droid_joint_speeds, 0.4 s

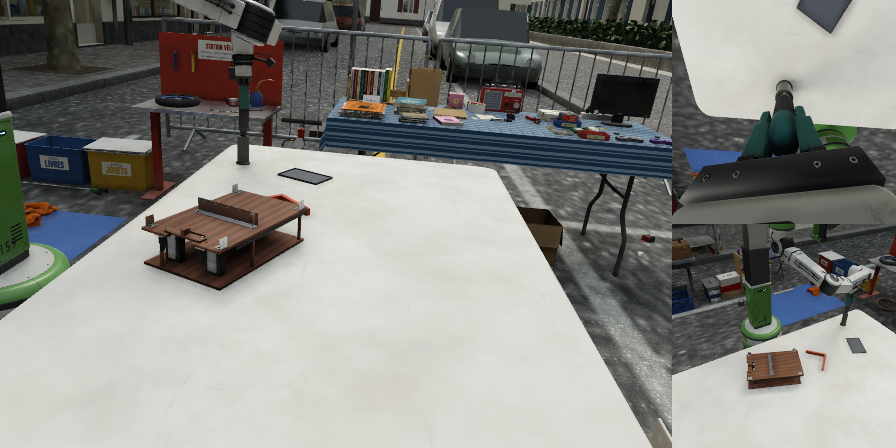R joints -13 70 -94 91 -112 86 90, 553 423 958, 4 1 -100, 27 -96 0, 32. Torso joints 547. Base. Camera 1051 -1332 1266, -9 93 -36, 99 13 7

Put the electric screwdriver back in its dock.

[-0.01, -0.02, -0.02, -0.02, -0.04, -0.03, 0.02, 1.00, 0.000, 0.000, 0.000, 0.000]
